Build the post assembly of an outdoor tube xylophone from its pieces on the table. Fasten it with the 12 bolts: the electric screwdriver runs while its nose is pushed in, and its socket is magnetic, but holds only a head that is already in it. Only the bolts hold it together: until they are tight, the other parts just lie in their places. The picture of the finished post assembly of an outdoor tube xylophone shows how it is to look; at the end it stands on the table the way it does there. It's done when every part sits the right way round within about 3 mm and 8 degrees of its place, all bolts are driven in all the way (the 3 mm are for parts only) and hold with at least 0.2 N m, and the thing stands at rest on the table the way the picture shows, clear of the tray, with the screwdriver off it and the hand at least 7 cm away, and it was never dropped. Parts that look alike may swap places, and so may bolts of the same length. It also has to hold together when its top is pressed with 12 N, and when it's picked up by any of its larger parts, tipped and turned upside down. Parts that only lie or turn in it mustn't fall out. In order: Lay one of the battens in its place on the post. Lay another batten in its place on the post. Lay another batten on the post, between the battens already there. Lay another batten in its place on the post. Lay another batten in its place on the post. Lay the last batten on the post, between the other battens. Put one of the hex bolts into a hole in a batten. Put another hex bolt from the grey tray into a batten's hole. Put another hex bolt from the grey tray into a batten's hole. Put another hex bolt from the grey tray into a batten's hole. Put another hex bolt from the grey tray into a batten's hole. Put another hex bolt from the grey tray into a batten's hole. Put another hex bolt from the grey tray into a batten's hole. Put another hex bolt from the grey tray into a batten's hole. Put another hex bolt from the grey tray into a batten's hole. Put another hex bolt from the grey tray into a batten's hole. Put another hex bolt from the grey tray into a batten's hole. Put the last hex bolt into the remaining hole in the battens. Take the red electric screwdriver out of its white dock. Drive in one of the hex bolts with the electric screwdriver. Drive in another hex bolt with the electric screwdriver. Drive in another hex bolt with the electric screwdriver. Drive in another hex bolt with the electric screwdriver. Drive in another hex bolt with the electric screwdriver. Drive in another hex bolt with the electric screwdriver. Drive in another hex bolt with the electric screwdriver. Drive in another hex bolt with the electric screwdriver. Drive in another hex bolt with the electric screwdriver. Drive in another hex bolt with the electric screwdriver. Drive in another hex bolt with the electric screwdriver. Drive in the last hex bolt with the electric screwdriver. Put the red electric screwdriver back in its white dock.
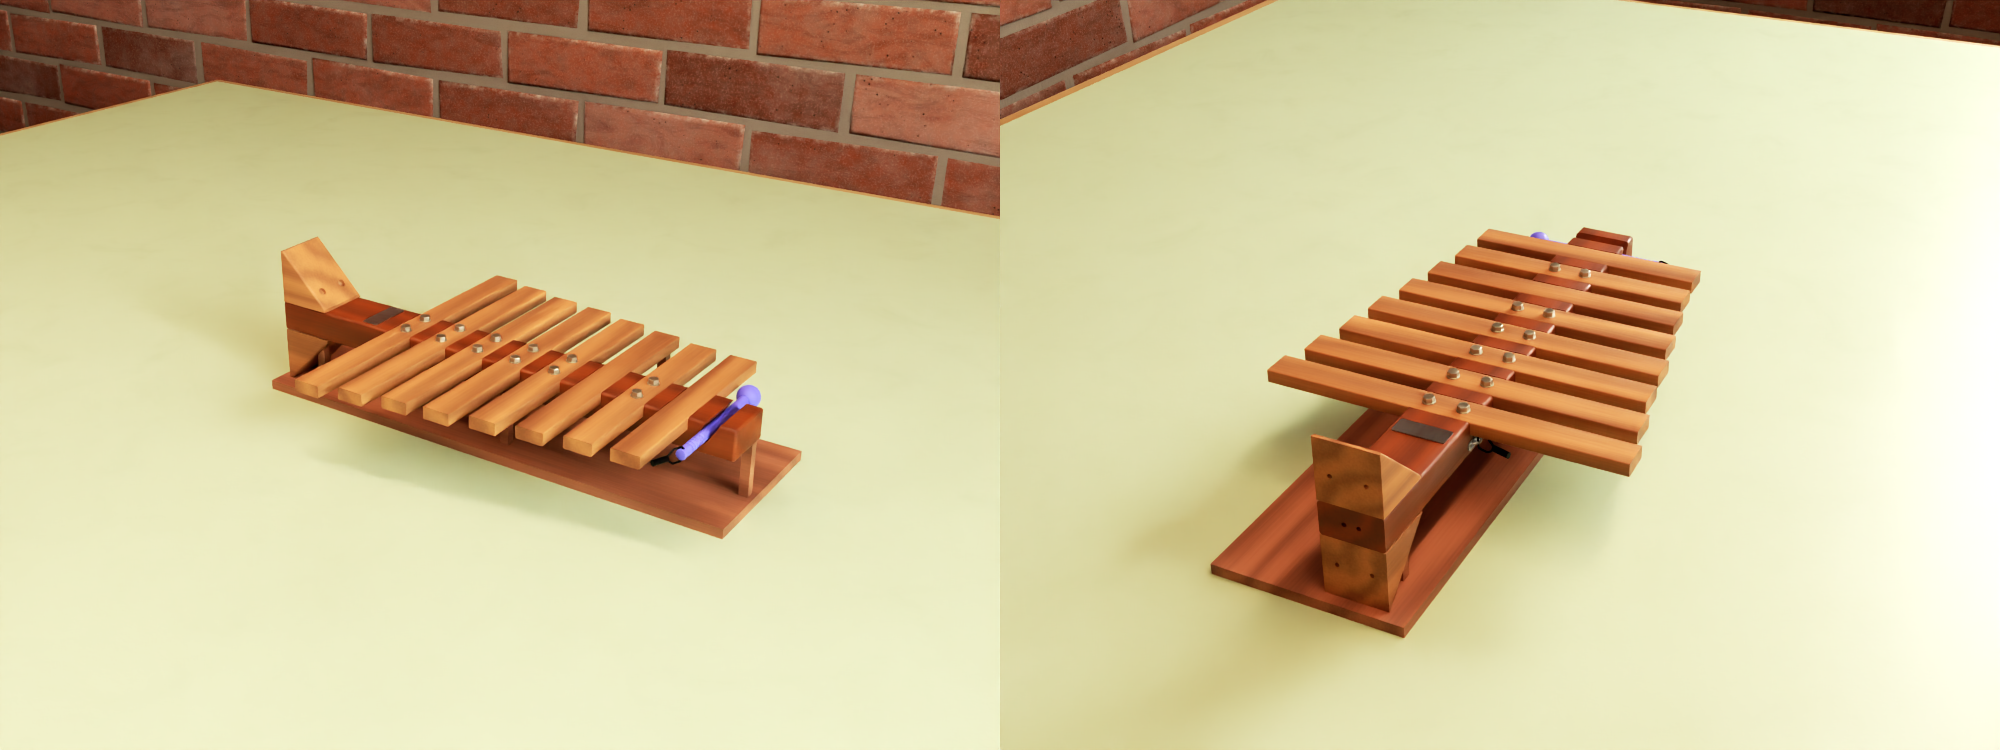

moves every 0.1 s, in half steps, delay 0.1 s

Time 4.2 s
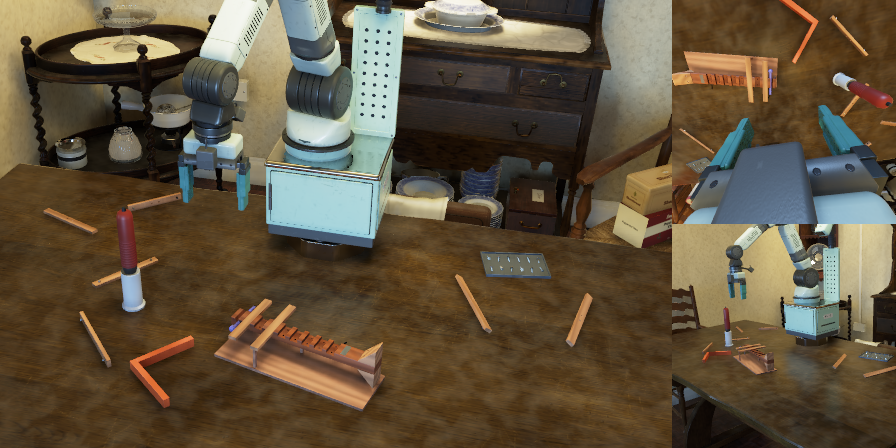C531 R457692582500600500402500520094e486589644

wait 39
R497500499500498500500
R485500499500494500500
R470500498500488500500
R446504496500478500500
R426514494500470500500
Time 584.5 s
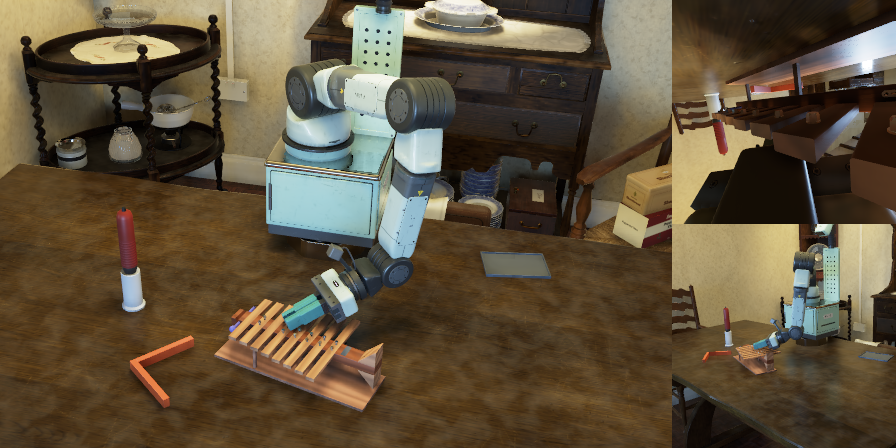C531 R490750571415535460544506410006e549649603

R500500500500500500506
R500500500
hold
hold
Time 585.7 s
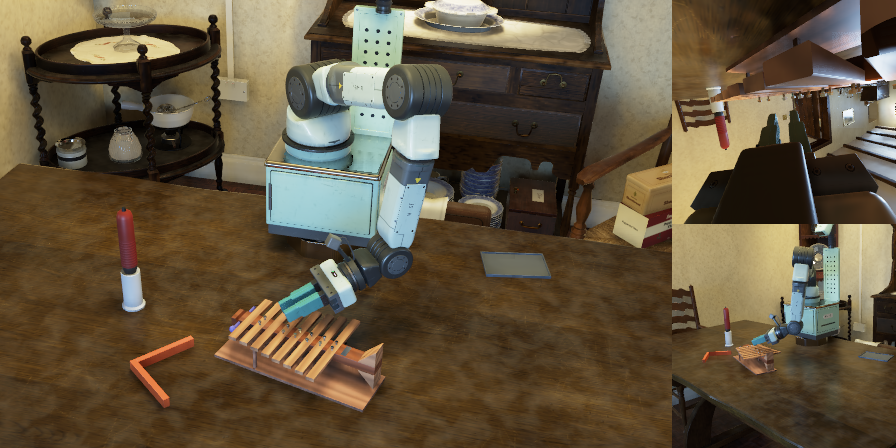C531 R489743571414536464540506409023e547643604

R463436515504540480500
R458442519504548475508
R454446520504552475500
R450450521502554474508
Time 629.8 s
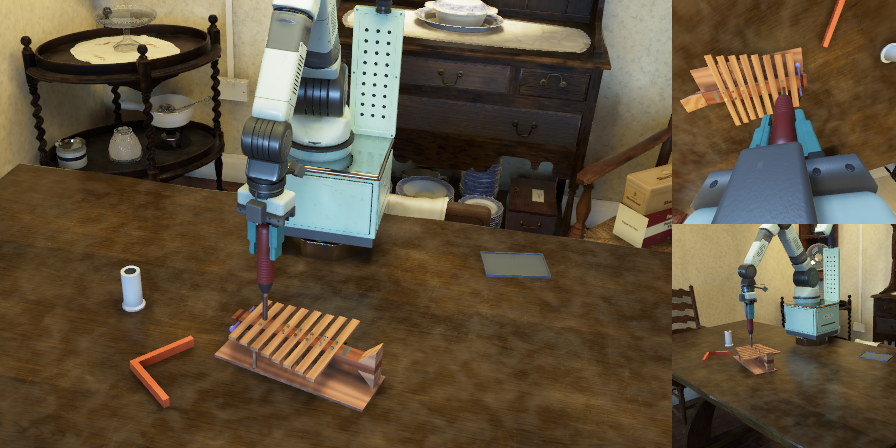C531 R481715577497600500410497543032e496595629

R542508481513500525500
R552512478515500531500
R553516477517500532500
R548518479516500528500
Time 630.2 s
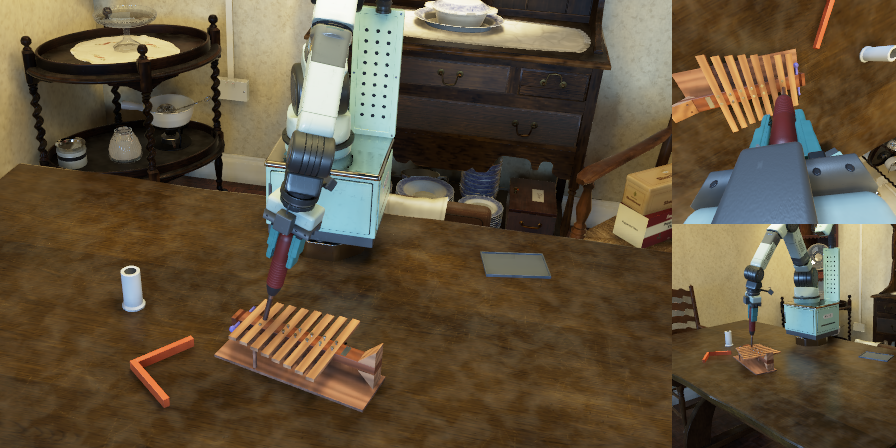C531 R489716573475596510413473542032e510599623

R539518484512500521500
R528514488506502513500
R513504495503502503500
R502492499500500494500
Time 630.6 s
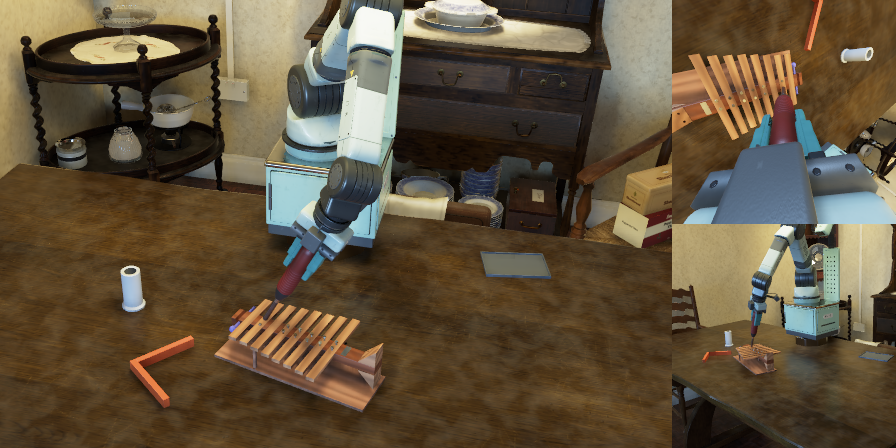C531 R496718569459589519420455539032e524608617

R496478501496500489500
R487472500492502482500
R476472498486500467500
R463474496480500456500
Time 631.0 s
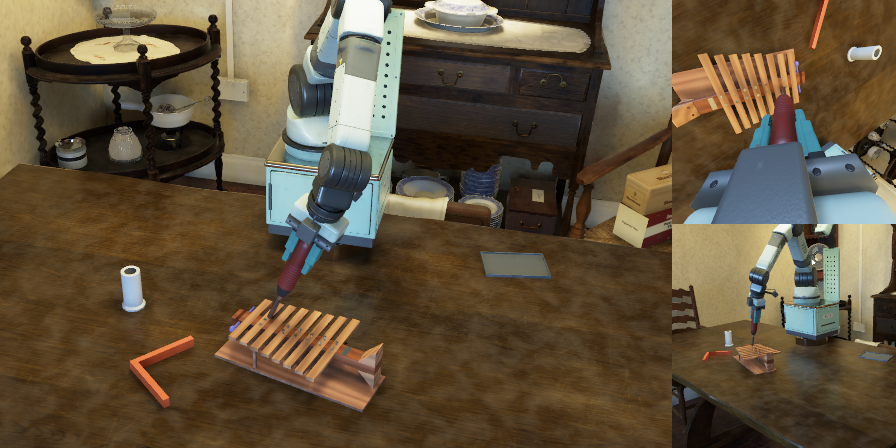C531 R494714569469594514415466541032e520604619

R462478494478500455500
R468486494481500462500
R480492496488500479500
R493498498
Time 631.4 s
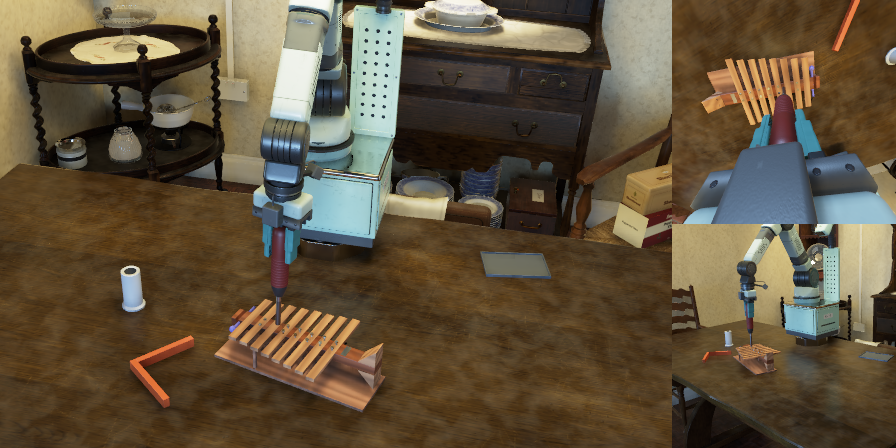C531 R487711568499600500410499543032e501597626

R500500500499500498500
hold
hold
hold
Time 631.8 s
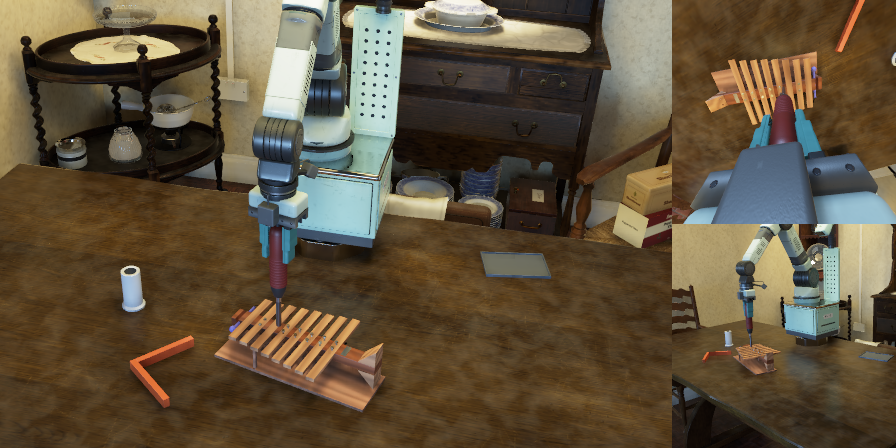C531 R487711568500600499410500543032e499596627

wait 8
R500498500
hold
hold
R505498496
R510498492
R512500492
R509500495
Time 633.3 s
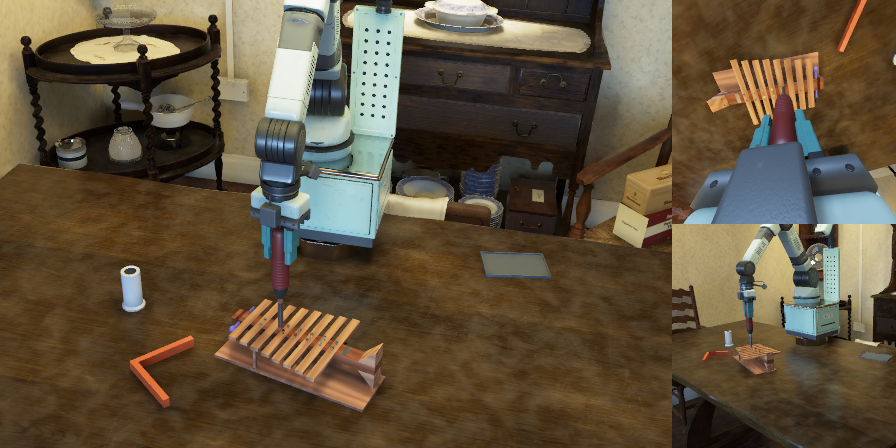C531 R488711567500600499410500543032e500597626

R505500496
hold
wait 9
R500500500
R502504499
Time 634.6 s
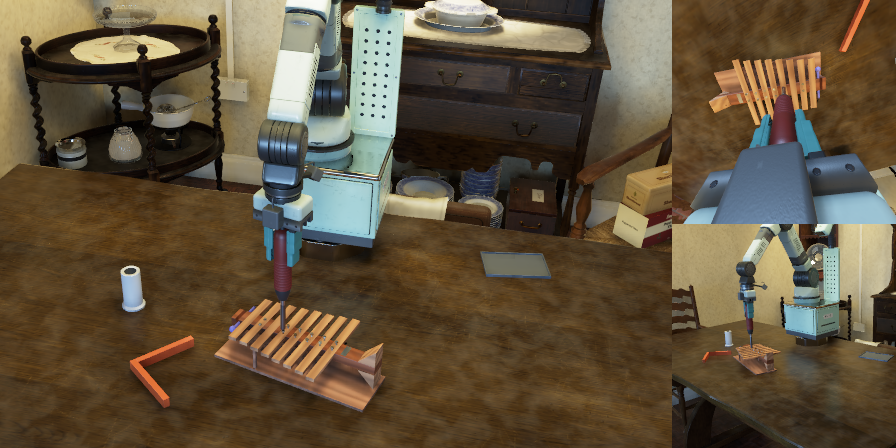C531 R489711567500600499410500543032e500597626

R500506500
R500508500
R500508500
R501510502
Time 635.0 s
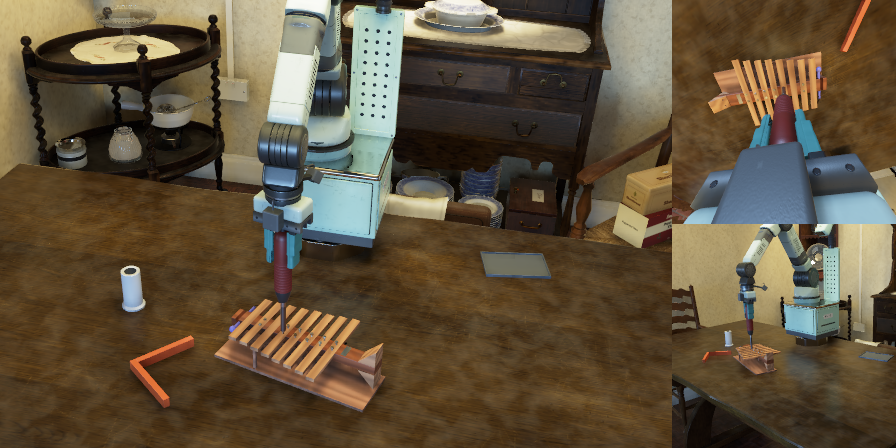C531 R489712566500600499410501543032e500598625

hold
hold
R500506500
R501506502
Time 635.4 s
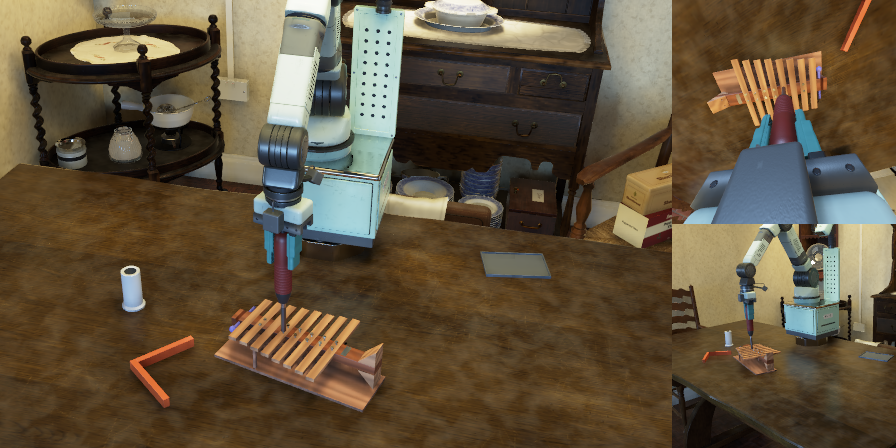C531 R489713567500600500410500543032e500598625

R501508502
R501508502
hold
R501508502
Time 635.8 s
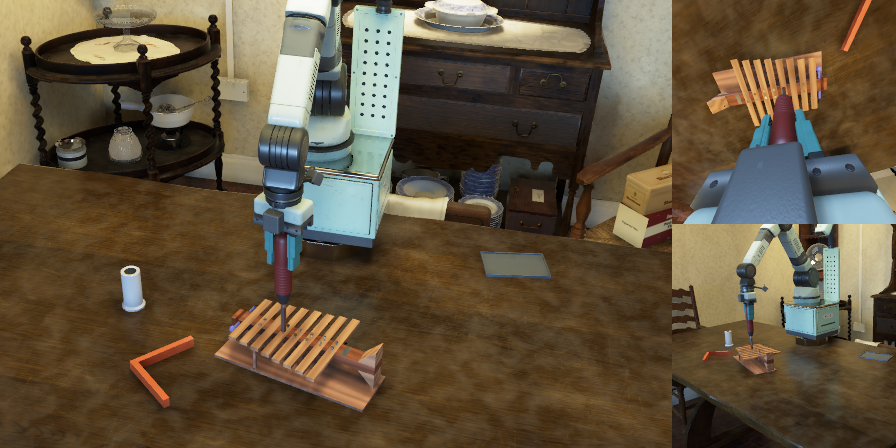C531 R489714567500600500410500543032e500598625

hold
hold
hold
hold
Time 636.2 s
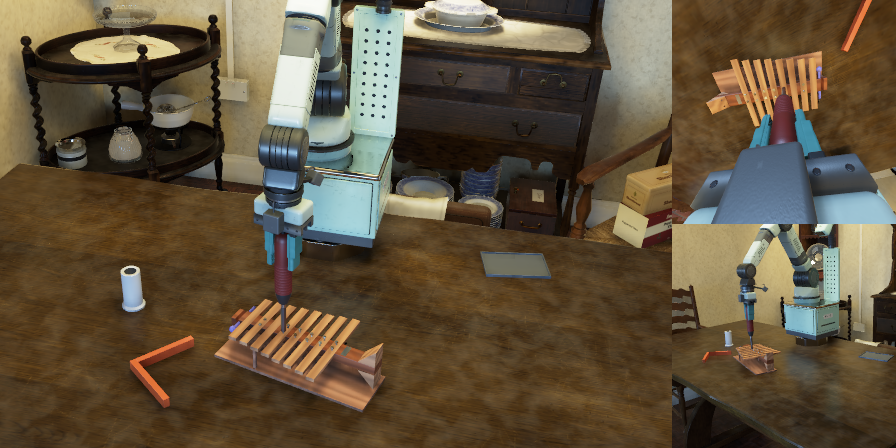C531 R489714567500600499410500543032e500598625

hold
hold
hold
hold
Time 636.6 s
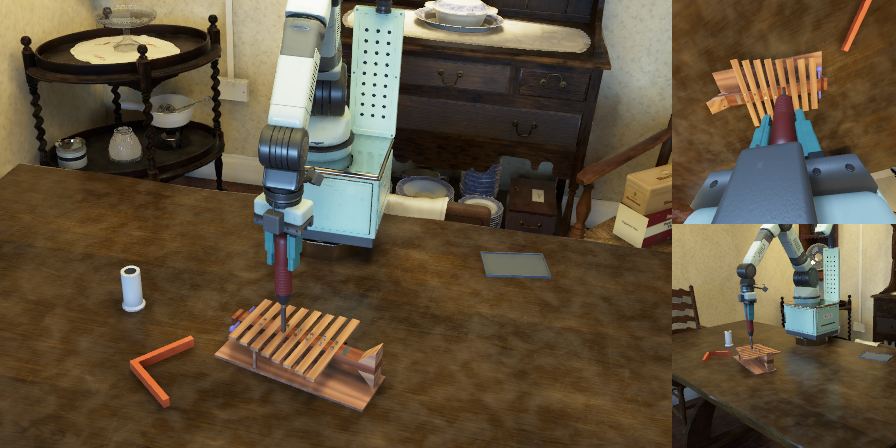C531 R489714567500600499410500543032e500598625

hold
R501508502
hold
hold
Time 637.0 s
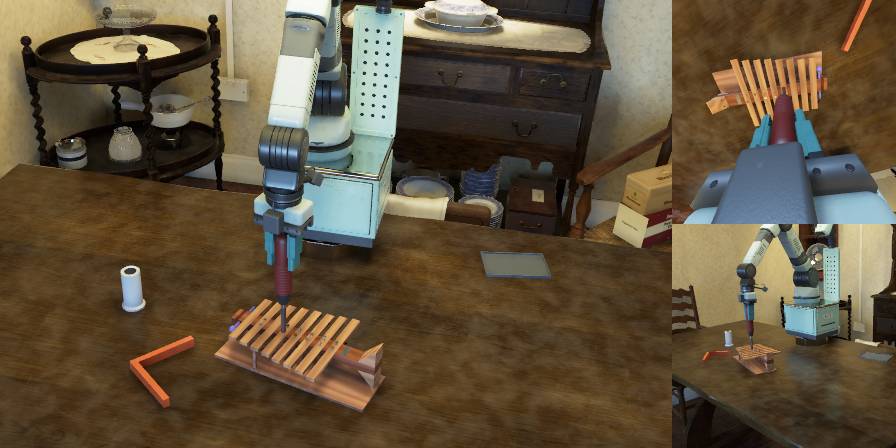C531 R489714567500600499410500543032e500598624

hold
R499506503
hold
R499508503
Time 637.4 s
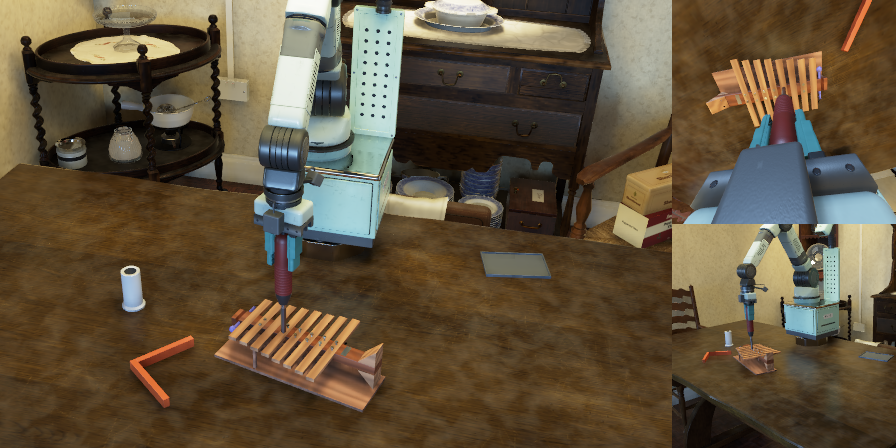C531 R489714567500600499410501543032e500598624

R501508502
R501508502
hold
hold
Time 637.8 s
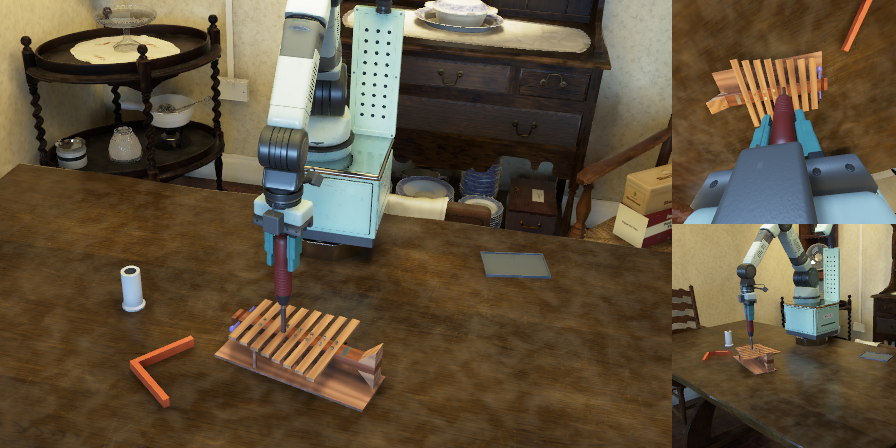C531 R489714567500600499410501543032e500598624

hold
hold
hold
hold
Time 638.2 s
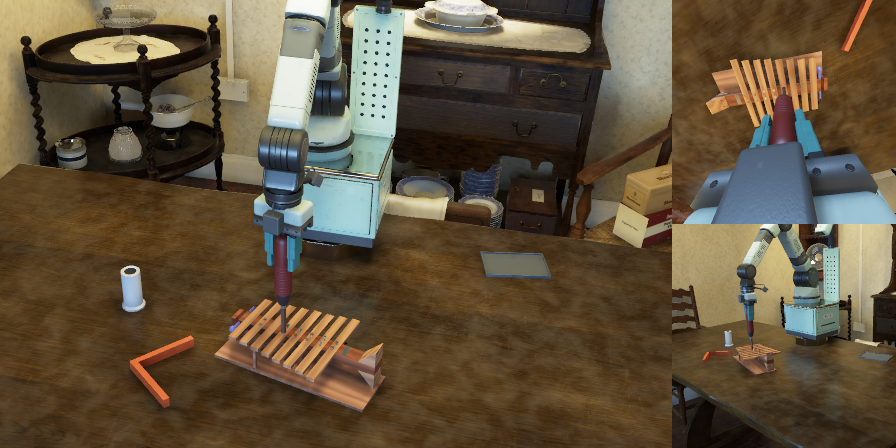C531 R489714567500600499410501543032e500598624

hold
R501508502
hold
hold
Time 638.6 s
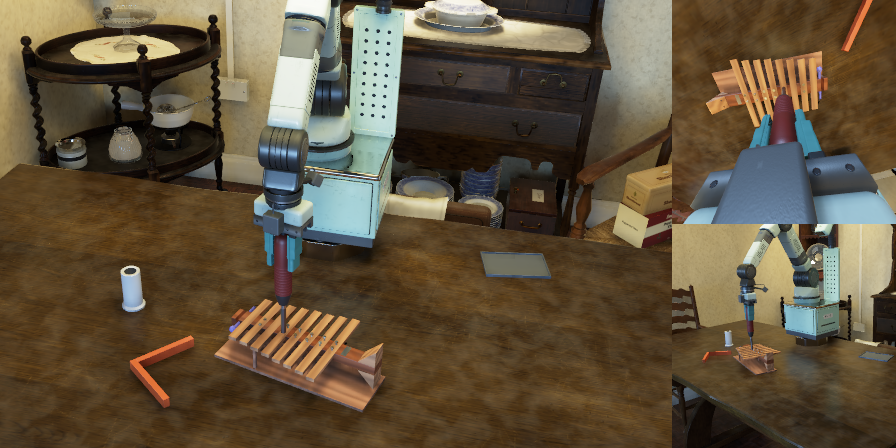C531 R489714567500600499410501543032e500598624

hold
hold
R500508500
hold
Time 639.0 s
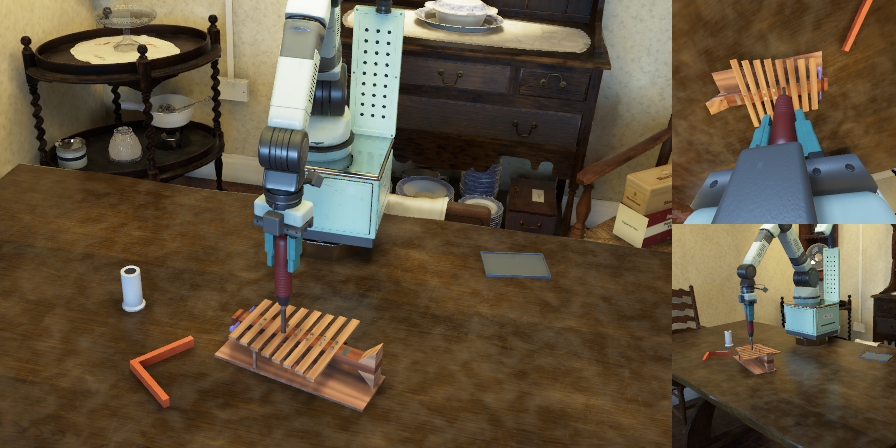C531 R489715567500600499410501543032e500598624

hold
hold
hold
hold
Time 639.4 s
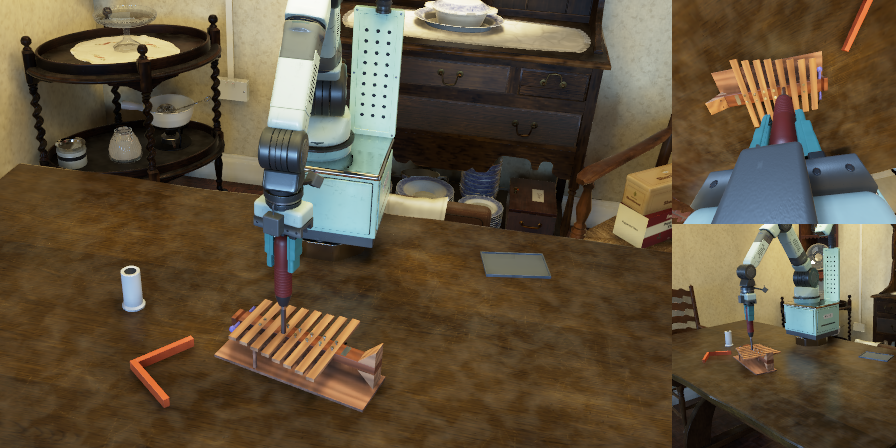C531 R489715567500600500410500543032e500599624

hold
R501508502
hold
hold
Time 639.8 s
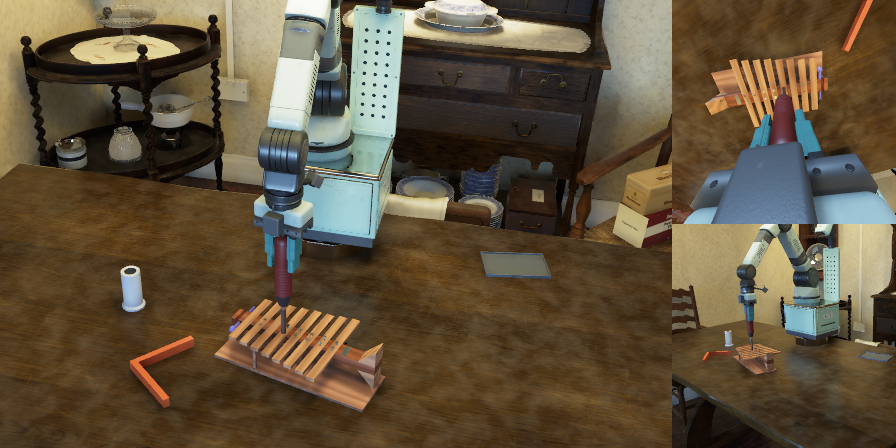C531 R489715567500600499410500543032e500599624

hold
hold
hold
hold
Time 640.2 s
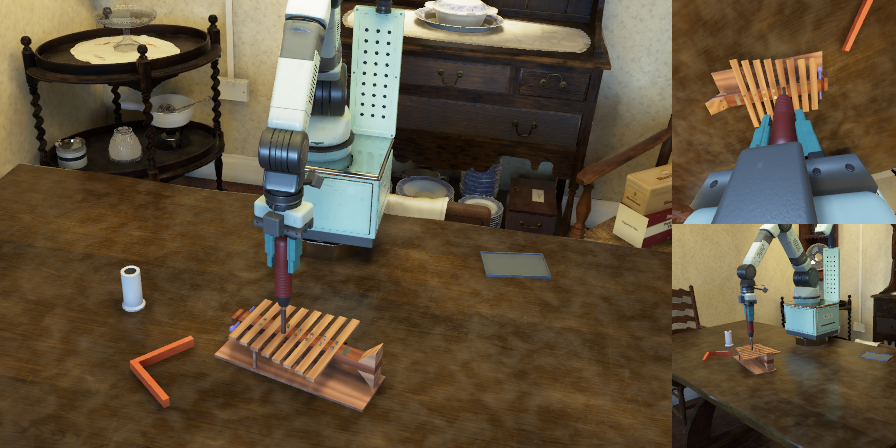C531 R489715567500600499410500543032e500599624

hold
hold
hold
hold
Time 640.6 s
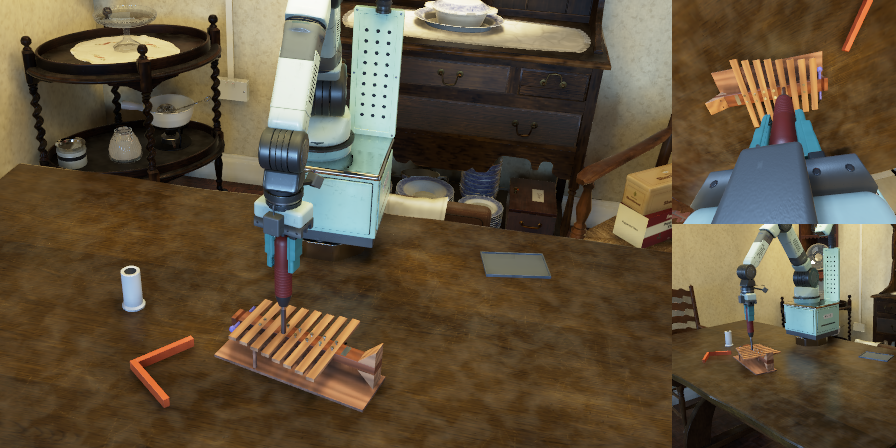C531 R489715567500600499410500543032e500599624

hold
hold
hold
hold
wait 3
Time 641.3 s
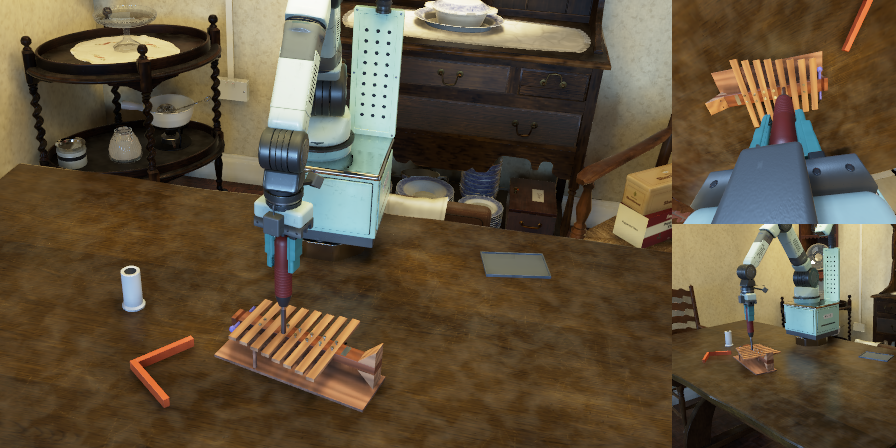C531 R489715567500600499410500543032e500599624

hold
hold
hold
hold
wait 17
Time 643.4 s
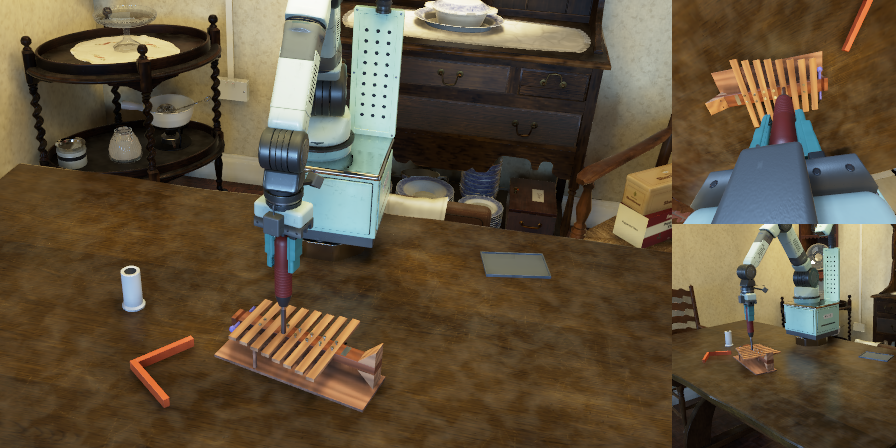C531 R489715567500600499410500543032e500599624

hold
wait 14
R501506502
R504506499501500502500
R513504495503500508500
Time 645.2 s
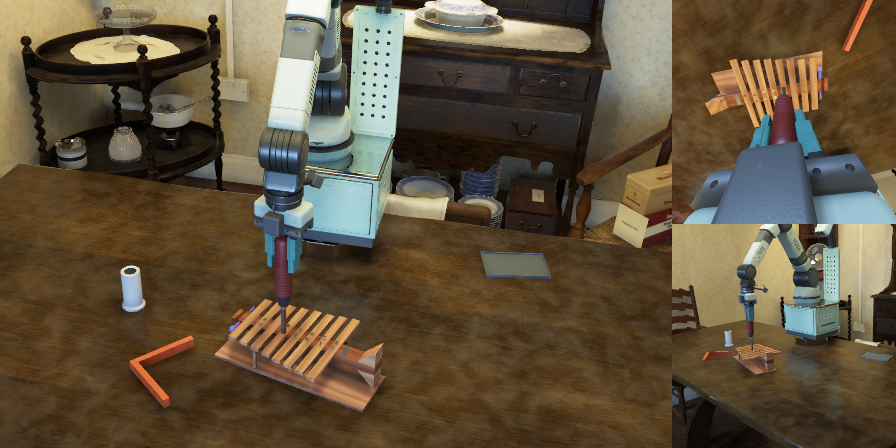C531 R489715567500600499410500543032e500599624

R526504489508500516500
R536506483510500524500
R544510480514500529500
R546514480515500531500
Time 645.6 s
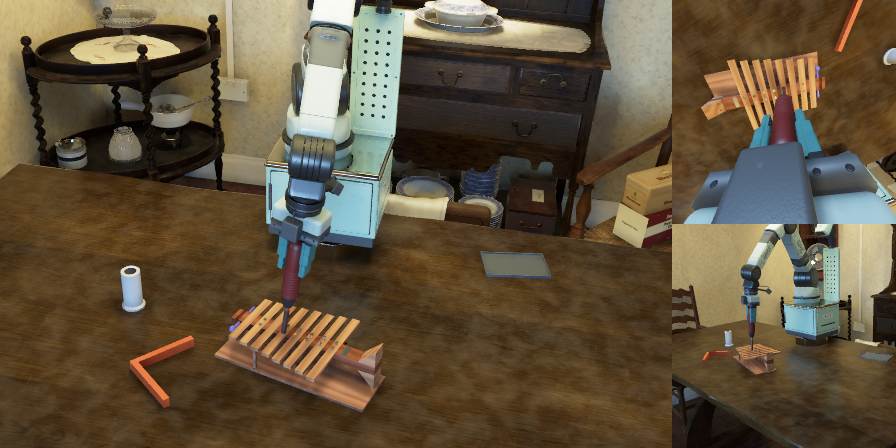C531 R495715564485599506411484543032e509601621

R545518482514500529500
R539520484513500525500
R531518487511500519500
R519512493508500510500
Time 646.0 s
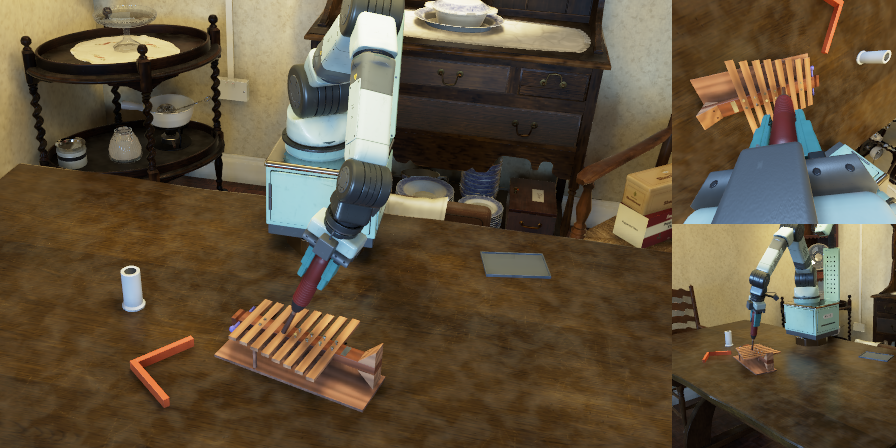C531 R504717560463592517418460540032e525611614

R508502497503500501500
R501490502
R494482506497500492500
R481474513492502484500
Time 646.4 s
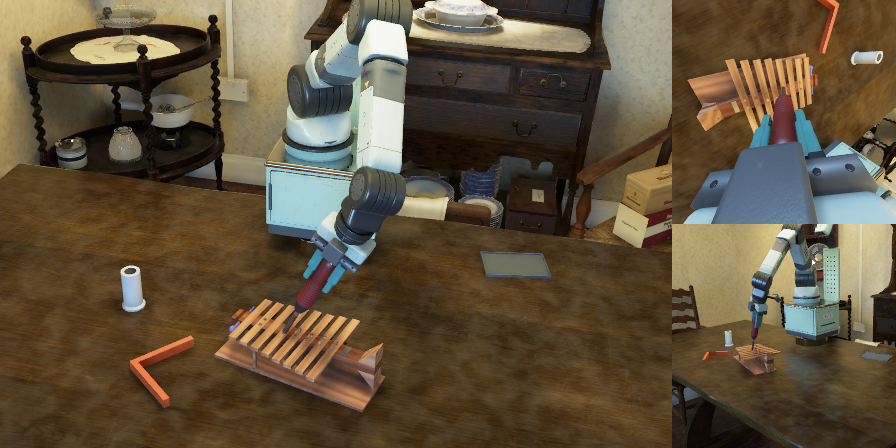C531 R505717560461590518418457539032e528614613

R467474522488500472500
R451474530483500464500
R446478534480500460500
R450482532481500462500
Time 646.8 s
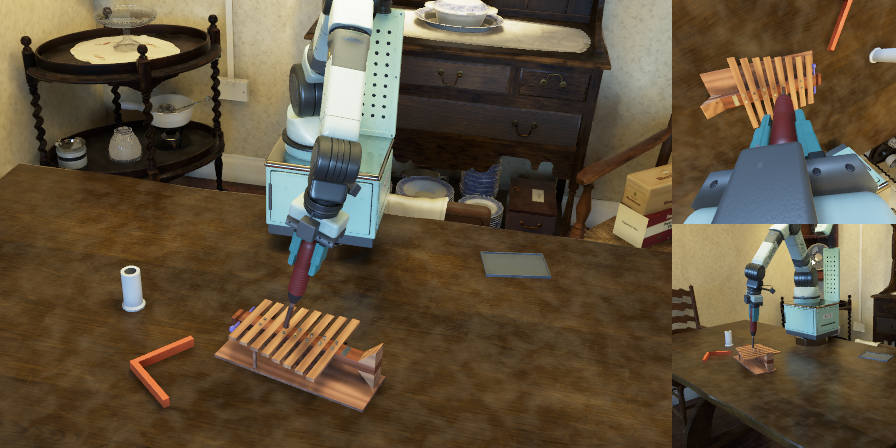C531 R497712565482598508412481543032e516603620

R462490524486500471500
R479496512493500486500
R491500505498500494500
R498498501
